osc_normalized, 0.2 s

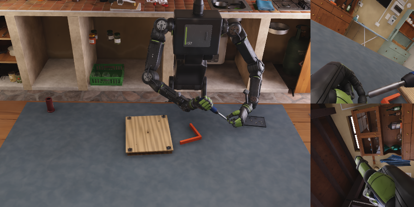R 488 47 273, 6 65 76, 99 -11 1, 0, tips 65 95 80, 22 45 72, 5 44 73, -11 41 73, -29 45 71. L 476 158 78, 16 -93 -32, -99 -14 -9, 0, tips 18 -39 106, 19 -52 108, 6 -43 71, -9 -40 63, -21 -39 57. Base. Camera 1916 -252 1201, -82 0 -57, 0 100 1

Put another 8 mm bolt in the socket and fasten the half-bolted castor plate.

[0.000, 0.000, 0.000, 0.000, 0.000, 0.000, 1.00, 0.000, 0.000, 0.000, 0.000, 0.000, 0.000, 0.000, 0.000, 0.000, 0.000, 0.000, 0.000, 0.000, 0.000, 0.000, -0.005, 0.010, -0.009, 0.000, 0.000, 0.000, 1.00, 0.000, 0.000, 0.000, 0.000, 0.000, 0.000, 0.000, 0.000, 0.000, 0.000, 0.000, 0.000, 0.000, 0.000, 0.000, 0.000, 0.000, 0.000]
